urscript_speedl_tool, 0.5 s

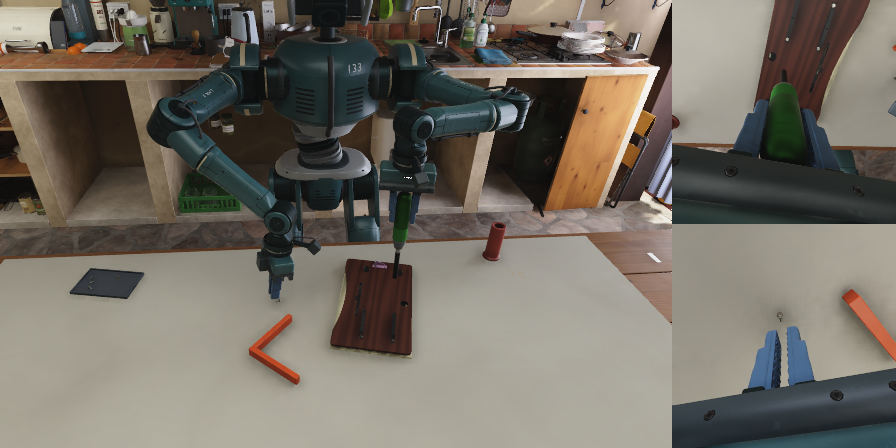R -133 745 826, -12 99 -5, 38 0 -93, 9. L 155 525 829, 0 100 0, -99 0 11, 32. Base. Camera 1543, 1 55 83, 100 -2 0

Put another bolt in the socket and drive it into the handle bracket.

speedl(in_tool([0.003, -0.003, 0.024, 0.01, 0.00, 0.11]), a=5) # right
rq_move(233) # right
speedl(in_tool([0.000, 0.000, 0.000, 0.00, 0.00, 0.00]), a=5) # left
rq_move(255) # left
set_base([0.000, 0.000, 0.000])
